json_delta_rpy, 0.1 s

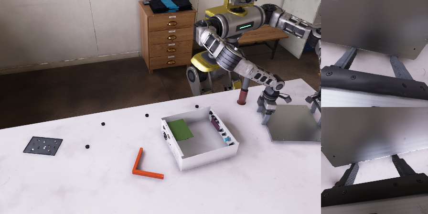R 419 -84 776, -3 -6 -100, 85 -52 0, 84. L 563 151 776, 3 5 -100, -85 52 0, 84. Base. Camera 1049 -1041 1710, -66 38 -65, 50 87 0

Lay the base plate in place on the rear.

{"right": {"position": {"x": -7.1, "y": 8.6, "z": 0.0}, "rotation": {"roll": -0.2, "pitch": -0.3, "yaw": -2.9}, "grip": 0.76}, "left": {"position": {"x": 2.0, "y": 2.2, "z": -0.7}, "rotation": {"roll": 0.0, "pitch": 0.0, "yaw": -2.5}, "grip": 0.76}}
